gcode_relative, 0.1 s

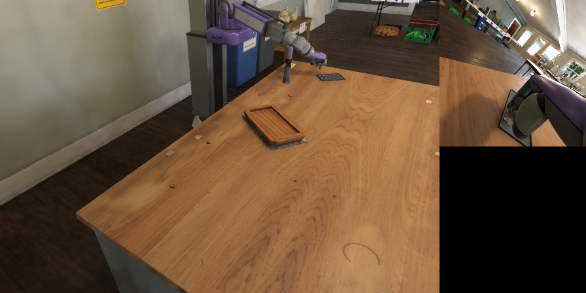R 713 -22 45, 21 18 -96, 72 64 28, 0, tips 21 44 80, 18 50 119, 6 37 86, -9 31 78, -20 32 71. Base. Camera 1205 -1810 698, -47 67 -58, 82 57 -2

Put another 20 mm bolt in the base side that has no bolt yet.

G91 G1 X17.4 Y-3.1 Z6.8
